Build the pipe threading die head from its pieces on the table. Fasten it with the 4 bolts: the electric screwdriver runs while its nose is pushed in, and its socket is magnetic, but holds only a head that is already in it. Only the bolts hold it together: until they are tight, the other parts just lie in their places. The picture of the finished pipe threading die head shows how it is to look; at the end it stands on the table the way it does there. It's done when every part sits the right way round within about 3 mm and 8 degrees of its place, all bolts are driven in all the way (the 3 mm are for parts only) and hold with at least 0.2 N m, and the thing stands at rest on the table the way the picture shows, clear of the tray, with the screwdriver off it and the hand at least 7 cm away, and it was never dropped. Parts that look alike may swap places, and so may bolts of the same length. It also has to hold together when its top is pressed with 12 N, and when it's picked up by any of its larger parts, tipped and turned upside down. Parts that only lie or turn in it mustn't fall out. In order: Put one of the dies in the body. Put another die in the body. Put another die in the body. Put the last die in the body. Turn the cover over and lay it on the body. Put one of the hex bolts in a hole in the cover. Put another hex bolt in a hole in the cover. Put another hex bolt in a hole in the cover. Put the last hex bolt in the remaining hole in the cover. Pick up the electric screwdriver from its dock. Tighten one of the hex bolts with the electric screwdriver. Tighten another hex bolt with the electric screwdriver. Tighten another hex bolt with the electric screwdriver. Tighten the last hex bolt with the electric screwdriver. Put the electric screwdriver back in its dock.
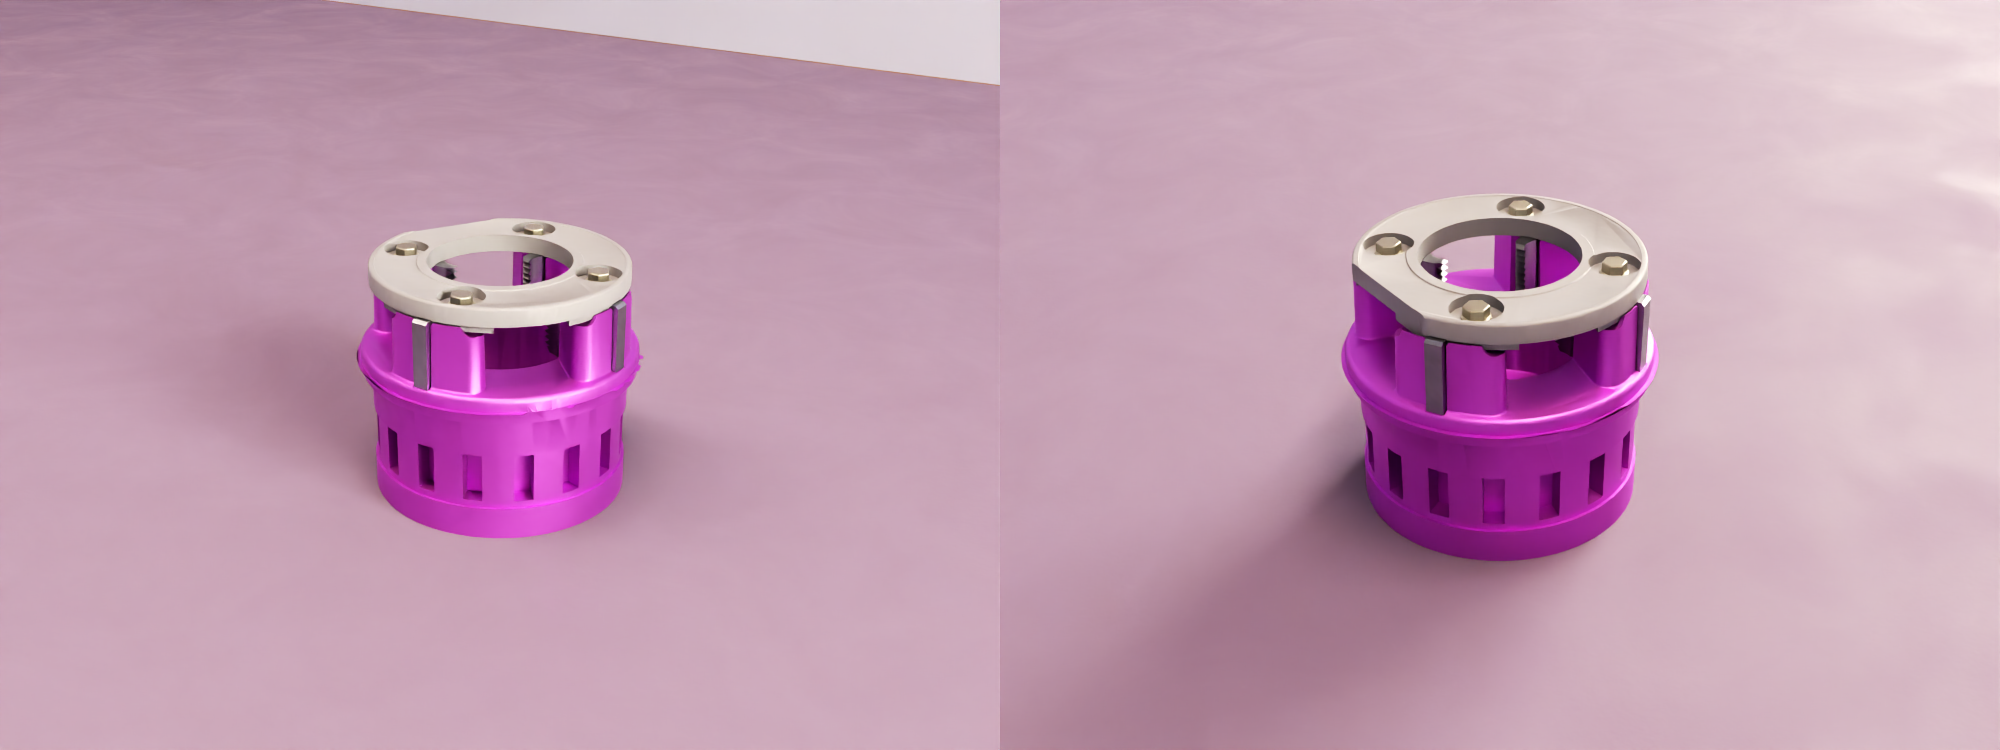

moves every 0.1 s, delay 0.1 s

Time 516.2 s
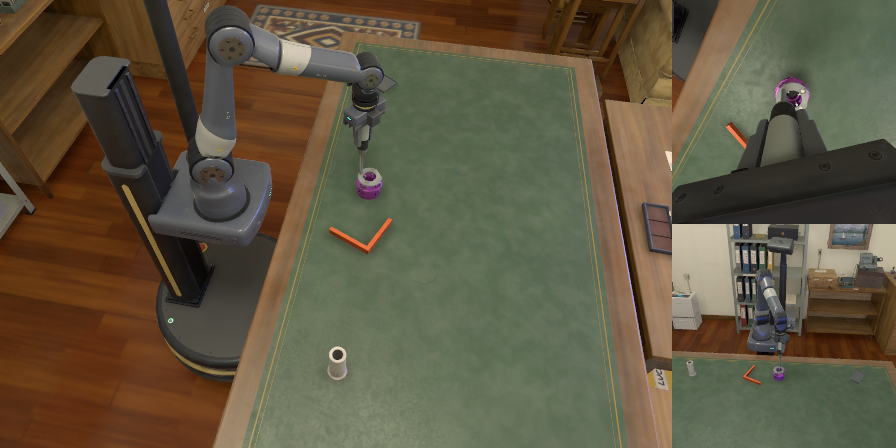C554 R518753504501600500574499567032e443659487

R499503500
R499503500
R500504499
hold
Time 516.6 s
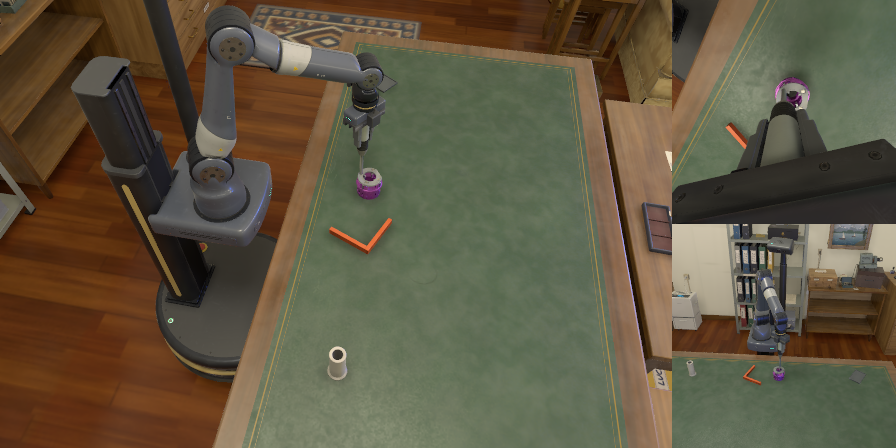C554 R518753504501600499575500567032e443659487

hold
R499504500
hold
hold
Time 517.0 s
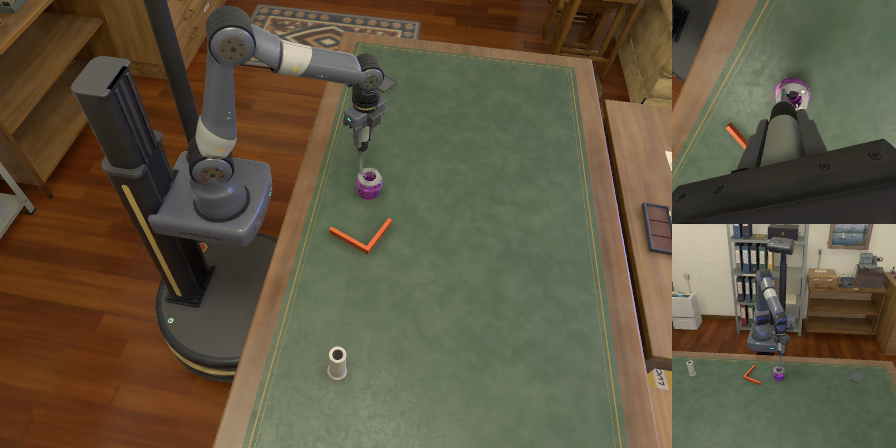C554 R518754504501600500575500567032e443659487

R499504499
hold
hold
R500504499
